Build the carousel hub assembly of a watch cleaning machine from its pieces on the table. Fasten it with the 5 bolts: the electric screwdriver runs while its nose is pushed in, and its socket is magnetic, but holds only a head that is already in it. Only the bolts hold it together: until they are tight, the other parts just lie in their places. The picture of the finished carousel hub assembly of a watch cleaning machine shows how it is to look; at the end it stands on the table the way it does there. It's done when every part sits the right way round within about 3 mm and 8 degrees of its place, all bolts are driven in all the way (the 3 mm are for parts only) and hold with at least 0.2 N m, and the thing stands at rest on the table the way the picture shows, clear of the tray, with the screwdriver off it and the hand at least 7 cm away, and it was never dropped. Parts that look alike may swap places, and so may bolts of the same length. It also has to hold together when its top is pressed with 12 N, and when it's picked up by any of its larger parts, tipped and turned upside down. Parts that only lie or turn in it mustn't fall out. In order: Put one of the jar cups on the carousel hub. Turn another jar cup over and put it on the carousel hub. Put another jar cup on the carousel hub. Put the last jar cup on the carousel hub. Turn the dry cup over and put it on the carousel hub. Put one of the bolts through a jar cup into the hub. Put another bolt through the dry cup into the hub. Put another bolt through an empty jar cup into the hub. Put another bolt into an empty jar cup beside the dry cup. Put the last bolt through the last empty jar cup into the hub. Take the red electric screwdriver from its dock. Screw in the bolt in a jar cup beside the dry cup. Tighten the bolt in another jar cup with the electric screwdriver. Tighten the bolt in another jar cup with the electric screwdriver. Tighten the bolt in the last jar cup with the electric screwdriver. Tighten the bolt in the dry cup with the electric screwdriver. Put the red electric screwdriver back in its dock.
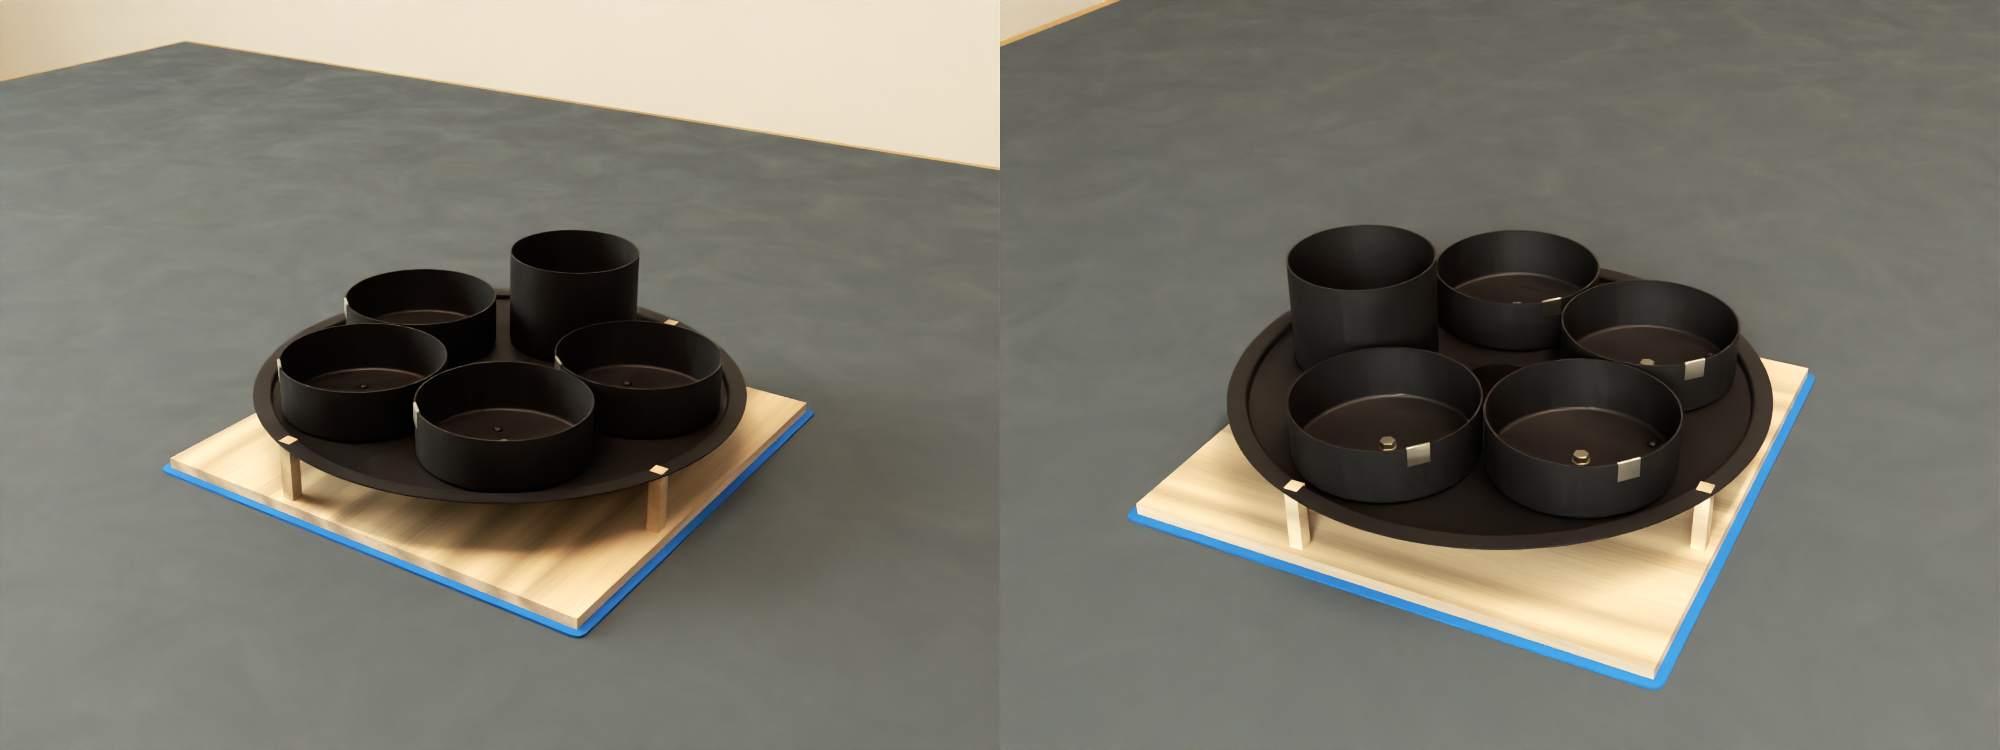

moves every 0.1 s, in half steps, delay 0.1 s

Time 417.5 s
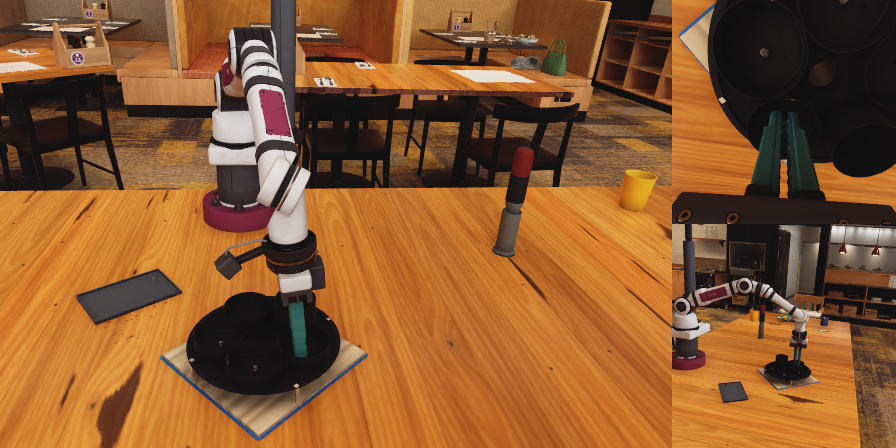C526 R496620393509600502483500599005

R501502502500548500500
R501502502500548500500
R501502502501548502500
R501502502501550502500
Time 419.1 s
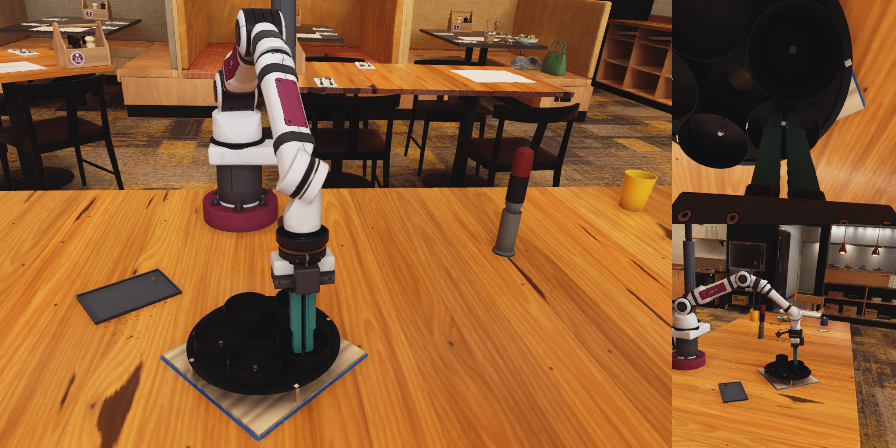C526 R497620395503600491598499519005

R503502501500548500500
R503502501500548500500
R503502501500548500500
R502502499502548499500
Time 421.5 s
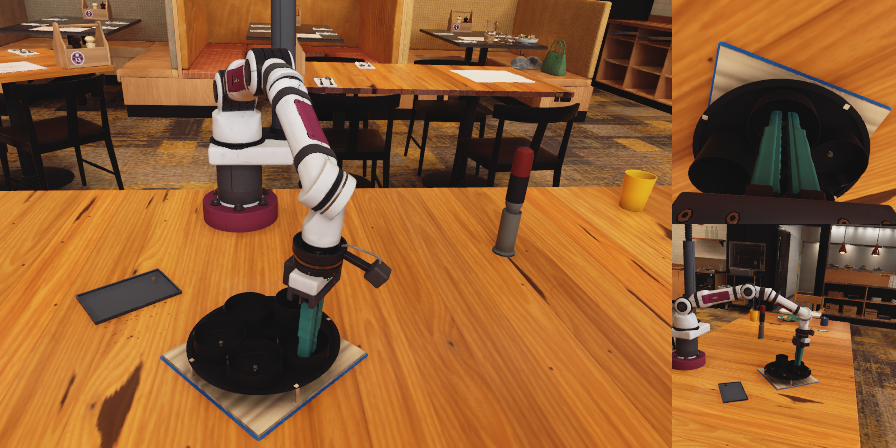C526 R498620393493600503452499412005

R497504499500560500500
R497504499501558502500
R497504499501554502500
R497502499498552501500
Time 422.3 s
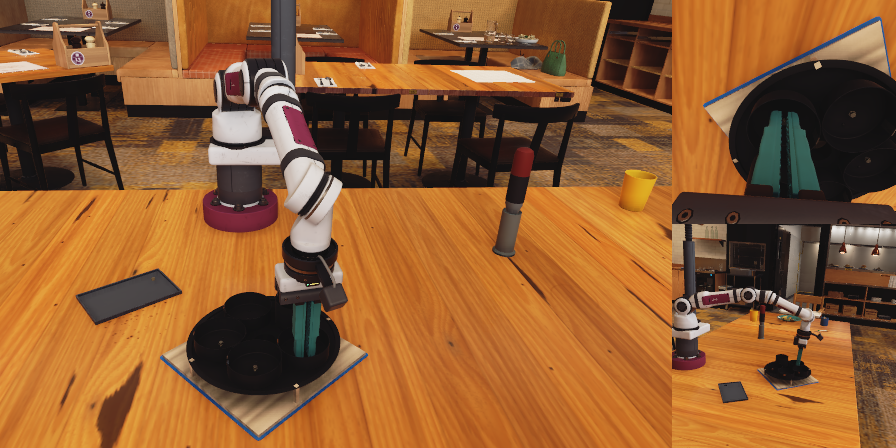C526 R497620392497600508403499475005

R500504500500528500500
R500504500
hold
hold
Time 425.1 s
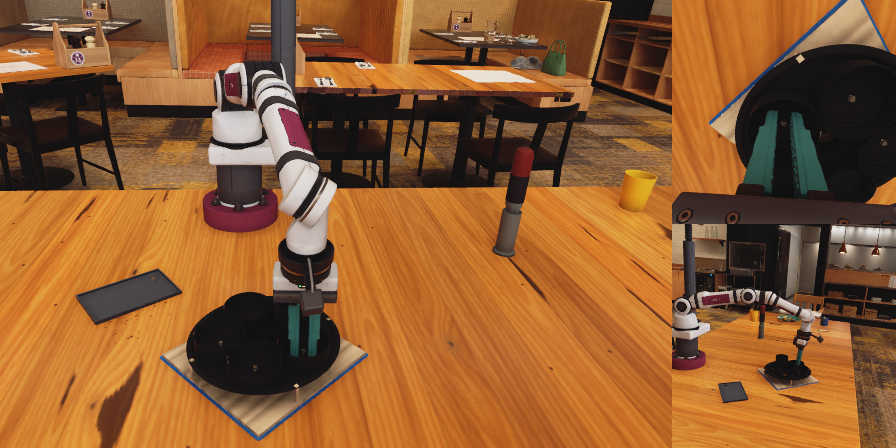C526 R497621392499600509400499496013

hold
R500498500
R500494500
R500492500
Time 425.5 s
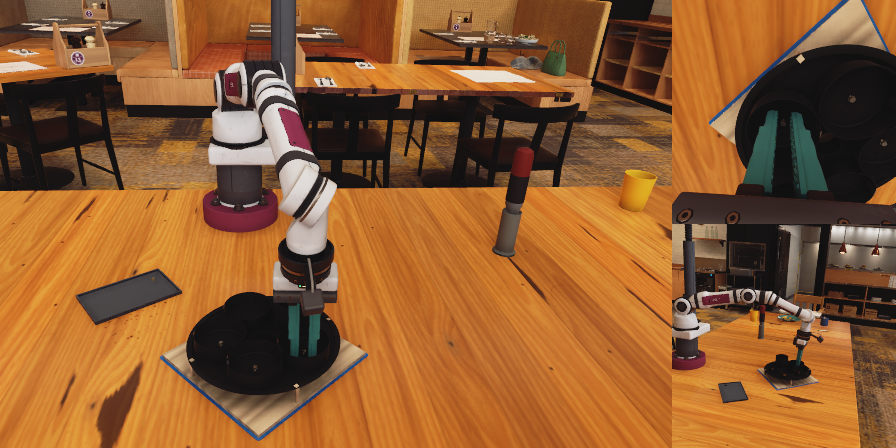C526 R497621392499600509400499495013

R500490500
R499488498
R499490498
hold
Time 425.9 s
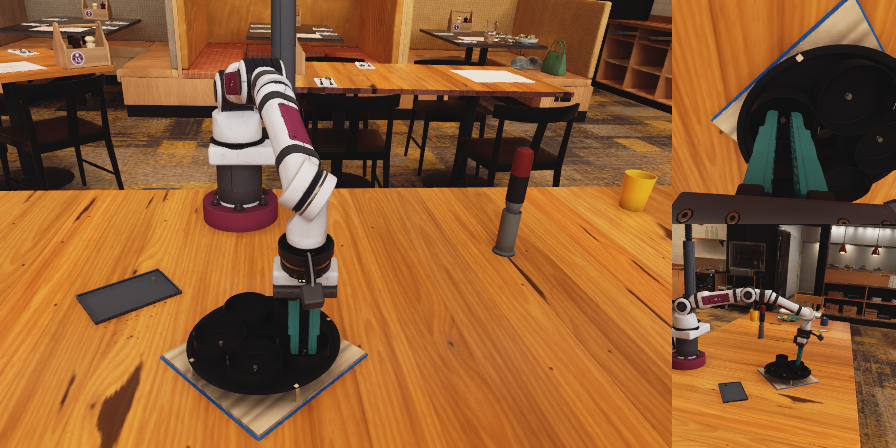C526 R497618392499600508400499495013

hold
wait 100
R500496500
R502480499500498500500
R500466500500494500500
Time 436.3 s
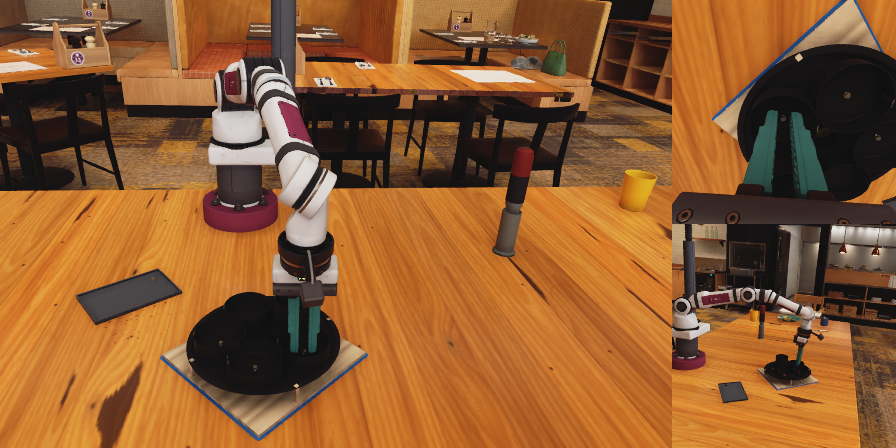C526 R497617392499600509400499495013

R493464505502482499500
R484468514505468498500
R471470524509452496500
R460472533511442495500
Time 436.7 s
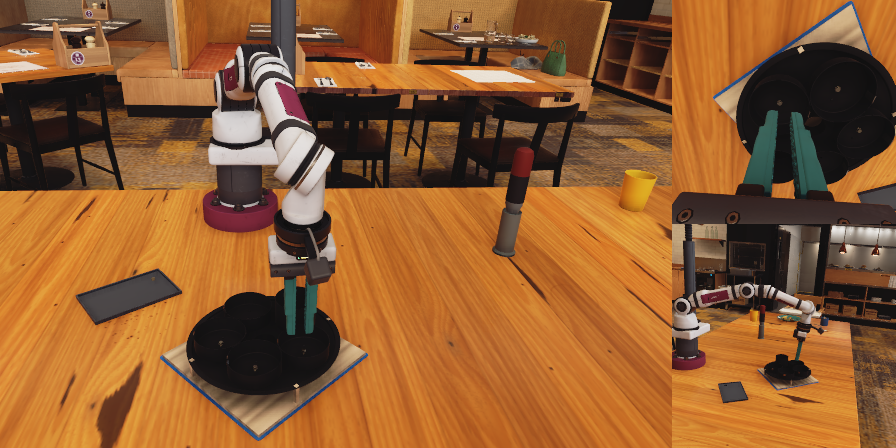C526 R495610394498599510403501478013

R452478539513436494500
R449482542515432494500
R449484542516432493500
R447486543516432491500
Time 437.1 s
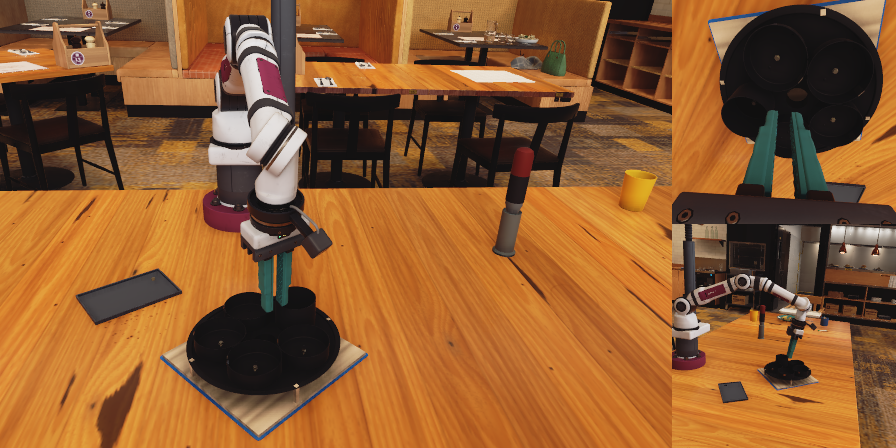C526 R485606402496598517424508436013

R447488543517432488500
R444488542519432487500
R444490542519434487500
R445492544518434486500
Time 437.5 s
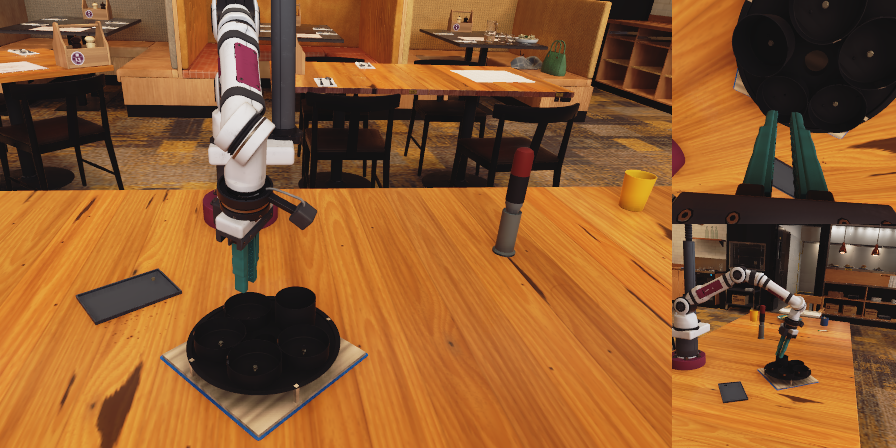C526 R473603411494596525465522409013

R444496542519434483500
R444500542519434483500
R449502542519434483500
R451502542520436480500
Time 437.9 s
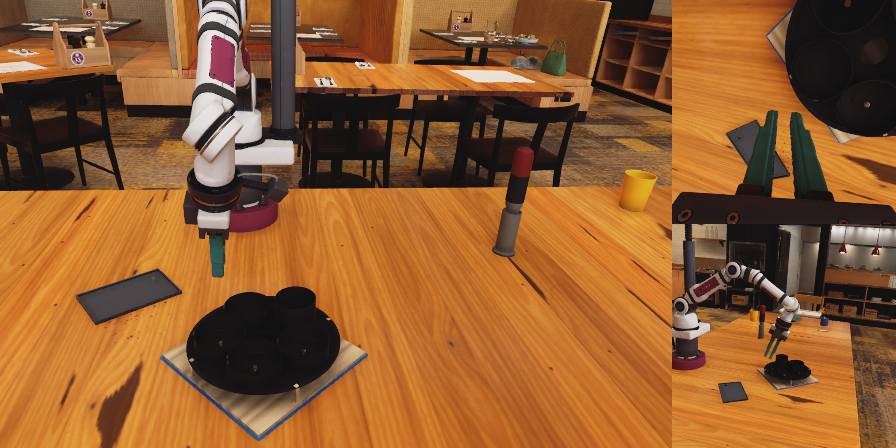C526 R462602419491594533514534407013

R447506543521436478500
R445510544521436478500
R446512541521438478500
R448514541522438475500
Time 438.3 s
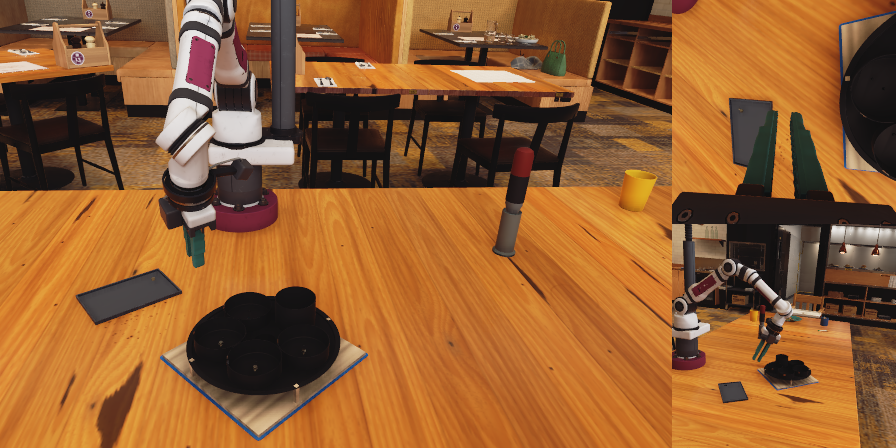C526 R450604428488590541560539430013

R450518540523438472500
R450520540523438472500
R450520540523440472500
R448520541522440471500
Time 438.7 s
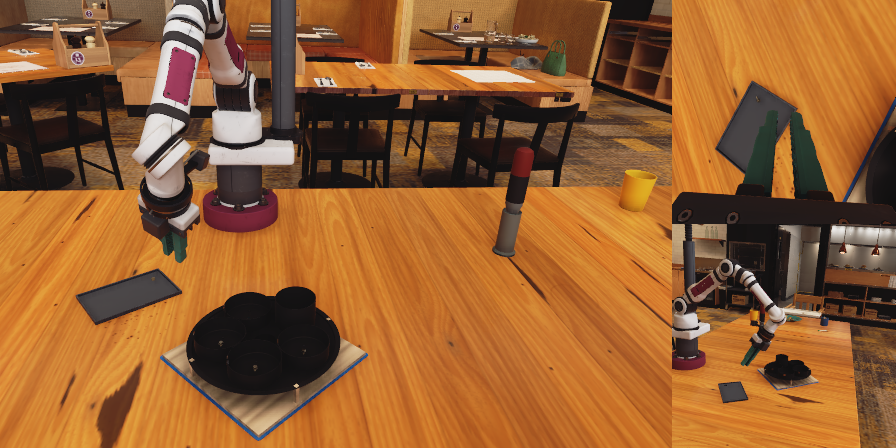C526 R440608437486586549590532470013

R450524540521442469500
R453528538521444469500
R460528533520450471500
R470528526518460477500
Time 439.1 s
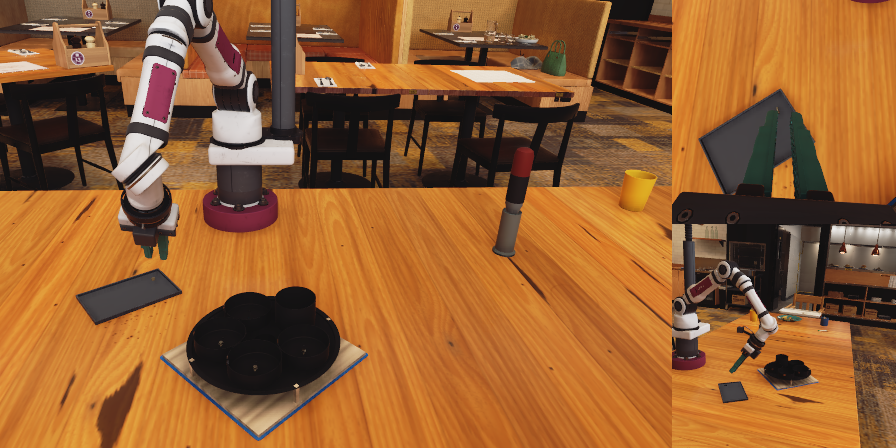C526 R429613445483581555598511514013

R480530515511474486500
R492528508506486493500
R497518503503492497500
R498508501
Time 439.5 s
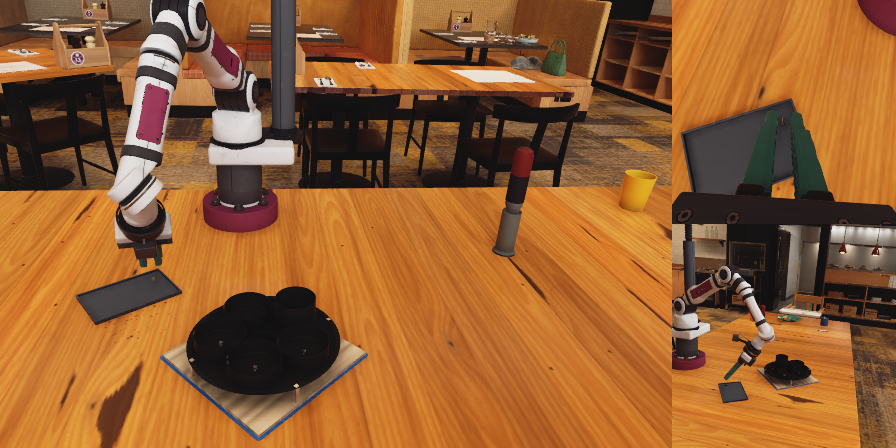C526 R426619448481579559595500531013

hold
hold
R500500500
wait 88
R500504500
R499512503
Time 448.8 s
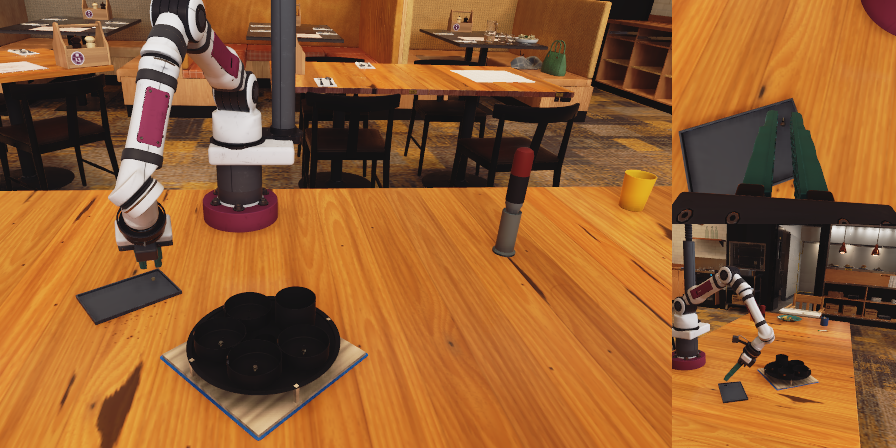C526 R426619448481579558595500532013

R498520505
R500526504
R499528503
R499520503
